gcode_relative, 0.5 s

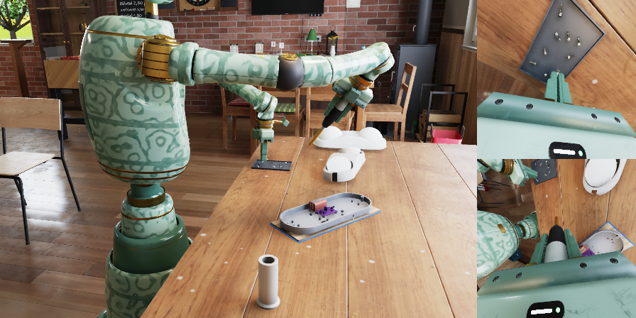R 570 -213 263, -37 43 -82, 79 -32 -52, 30. L 458 99 40, -4 0 -100, -15 -99 1, 2. Base. Camera -52 -1305 542, 26 91 -32, 96 -29 -2

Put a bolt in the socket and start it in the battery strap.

T1 G91 G1 X-8.8 Y8.4 Z-18.0 A0.0 B0.0 C0.0 S0.0
T2 G91 G1 X3.3 Y-47.7 Z8.1 A-4.5 B-9.9 C-9.1 S0.0
